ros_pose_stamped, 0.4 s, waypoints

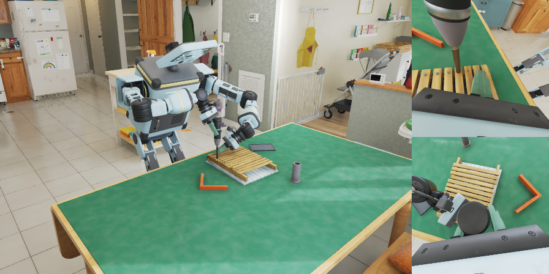R 525 3 202, 47 22 -85, 43 -90 0, 36. L 482 30 61, -32 -78 -53, -92 38 0, 0. Base. Camera 1716 -1017 804, -73 57 -37, 62 78 0
right_pose: {position: {x: 0.5246, y: 0.0027, z: 0.2021}, orientation: {x: -0.939, y: -0.211, z: -0.264, w: 0.058}}
right_gripper: {position: 0.0365}
left_pose: {position: {x: 0.4818, y: 0.0297, z: 0.0606}, orientation: {x: 0.484, y: -0.728, z: 0.270, w: 0.402}}
left_gripper: {position: 0.0000}
base: {forward: 0.0000, left: 0.0000, turn_left: 0.000}

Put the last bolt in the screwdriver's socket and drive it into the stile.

right_pose: {position: {x: 0.5259, y: 0.0030, z: 0.2031}, orientation: {x: -0.940, y: -0.210, z: -0.261, w: 0.059}}
right_gripper: {position: 0.0264}
left_pose: {position: {x: 0.4825, y: 0.0297, z: 0.0597}, orientation: {x: 0.484, y: -0.729, z: 0.270, w: 0.402}}
base: {forward: 0.0002, left: 0.0000, turn_left: 0.000}
